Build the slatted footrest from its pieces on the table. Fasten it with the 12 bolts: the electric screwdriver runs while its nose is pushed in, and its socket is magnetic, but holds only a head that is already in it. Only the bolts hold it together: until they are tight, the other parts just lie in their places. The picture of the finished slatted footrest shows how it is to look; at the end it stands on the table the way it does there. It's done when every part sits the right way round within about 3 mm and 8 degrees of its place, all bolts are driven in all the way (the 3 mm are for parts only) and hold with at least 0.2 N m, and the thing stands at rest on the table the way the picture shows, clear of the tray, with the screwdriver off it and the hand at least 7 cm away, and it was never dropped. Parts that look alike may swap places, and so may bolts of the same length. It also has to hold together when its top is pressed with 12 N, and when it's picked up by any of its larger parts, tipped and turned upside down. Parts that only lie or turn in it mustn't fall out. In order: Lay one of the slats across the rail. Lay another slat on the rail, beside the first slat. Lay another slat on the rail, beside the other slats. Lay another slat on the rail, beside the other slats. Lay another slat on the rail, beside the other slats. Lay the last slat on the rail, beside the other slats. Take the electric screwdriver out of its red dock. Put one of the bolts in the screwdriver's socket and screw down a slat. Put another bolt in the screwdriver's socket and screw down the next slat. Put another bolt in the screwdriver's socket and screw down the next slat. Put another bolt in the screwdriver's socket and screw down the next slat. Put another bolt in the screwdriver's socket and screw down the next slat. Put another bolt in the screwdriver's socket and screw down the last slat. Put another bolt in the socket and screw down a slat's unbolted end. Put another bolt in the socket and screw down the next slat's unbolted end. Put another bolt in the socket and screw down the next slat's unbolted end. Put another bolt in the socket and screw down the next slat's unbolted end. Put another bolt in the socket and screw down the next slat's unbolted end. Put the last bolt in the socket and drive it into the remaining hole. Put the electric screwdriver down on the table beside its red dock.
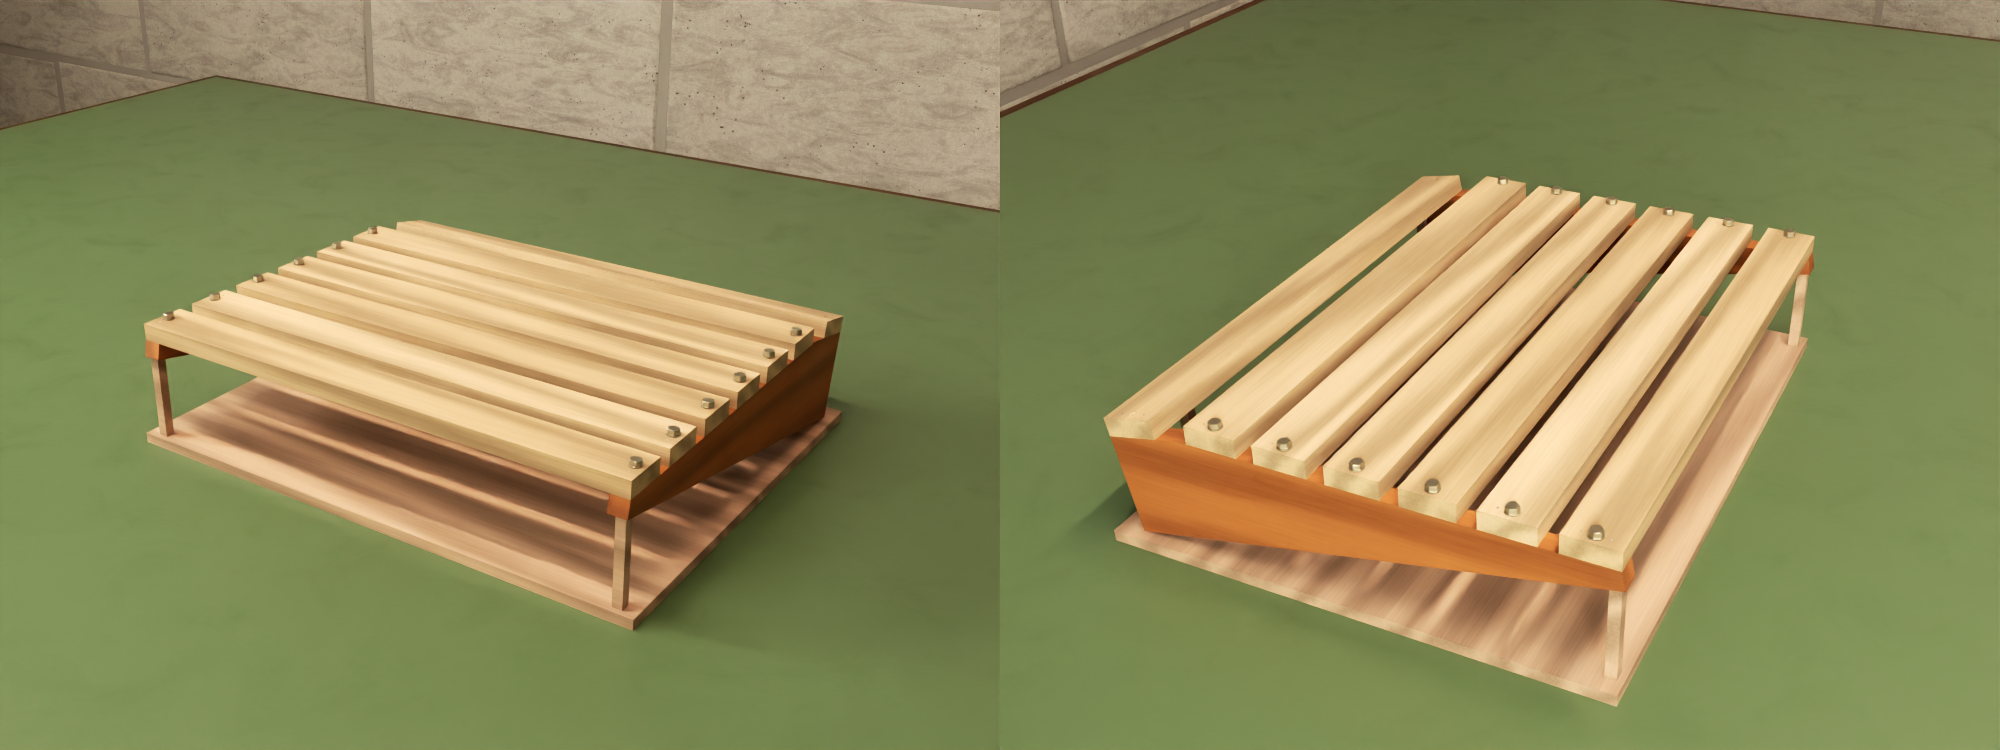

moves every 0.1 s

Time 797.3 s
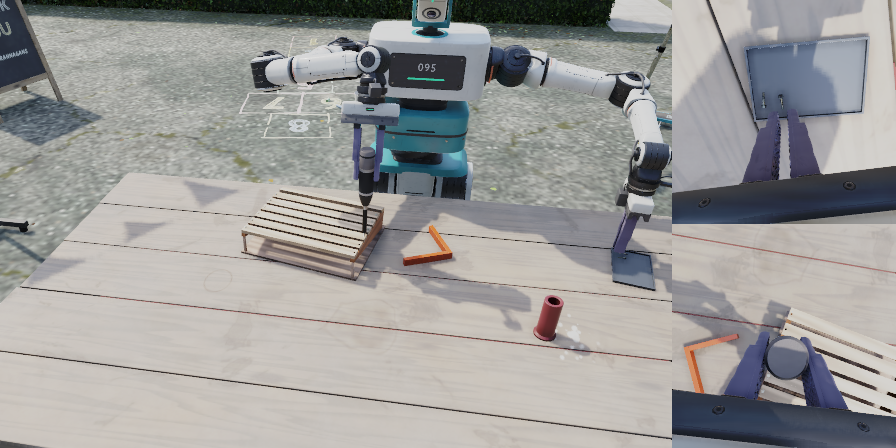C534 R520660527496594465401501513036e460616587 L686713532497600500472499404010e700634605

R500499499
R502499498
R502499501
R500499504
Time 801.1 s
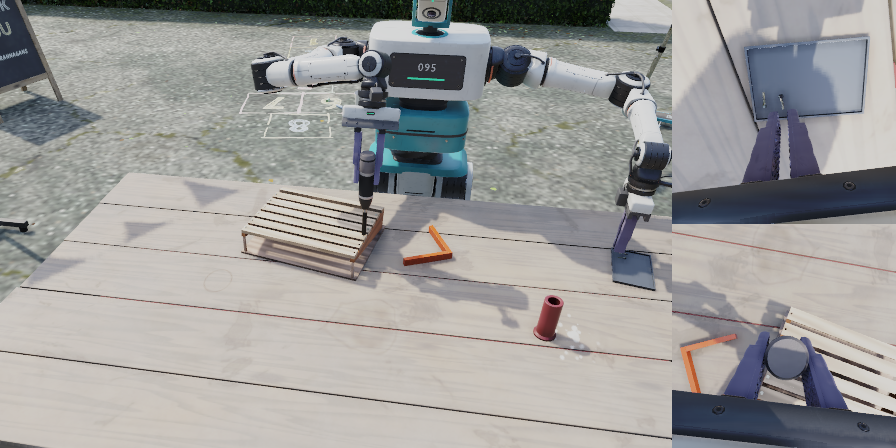C534 R521662527495593465401500513036e460617587 L686713532497600500472499404010e700634605

R497505500
R498505498
R500505498
R502505500
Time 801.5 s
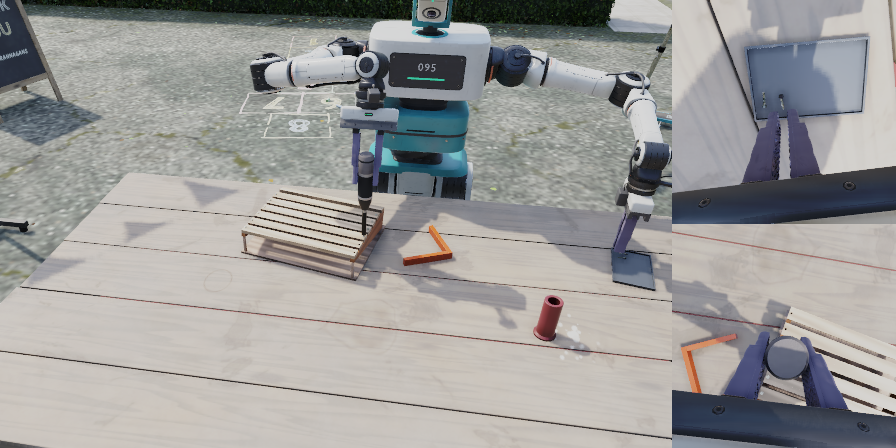C534 R520663526496594465401501513036e459618587 L686713532497600500472499404010e700634605

hold
hold
hold
hold
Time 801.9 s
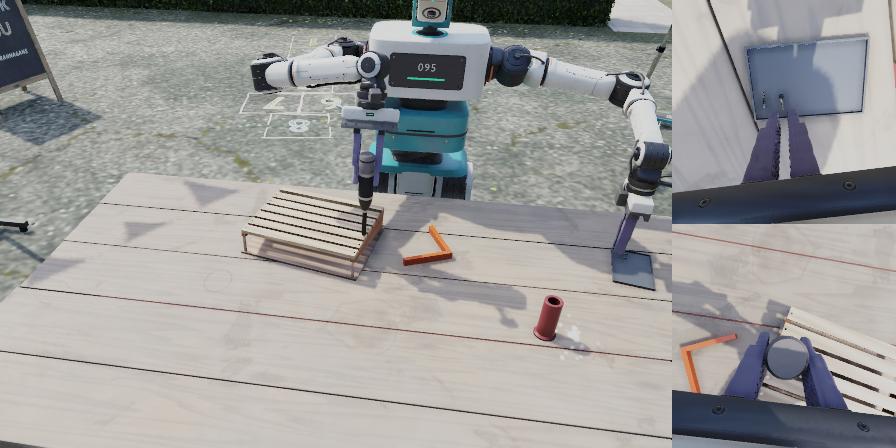C534 R520663527496593465401500513036e460618587 L686713532497600500472499404010e700634605

hold
hold
R500505499 L501502500
L502505499
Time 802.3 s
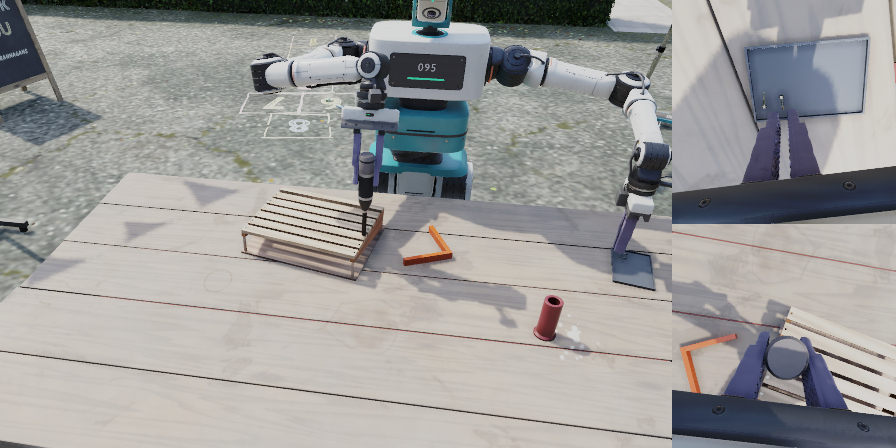C534 R520663526496594465401501513036e460618587 L686713532497600500472499404010e700634605

L503509499500501500500
L503512498
L503512499
R500505500 L502509499
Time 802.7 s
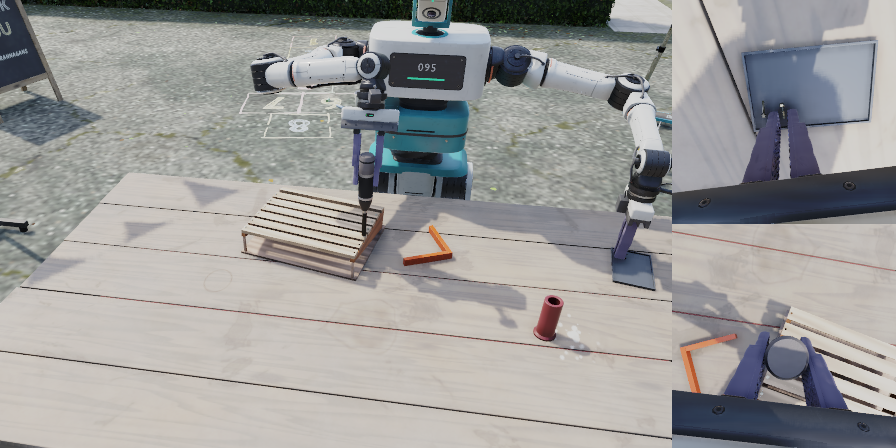C534 R520663526496594465401501513036e460618587 L688718532497600500471499404010e700635604

L501507499500501499500
R500505500 L500506500
L500505500500500500500
R500505500
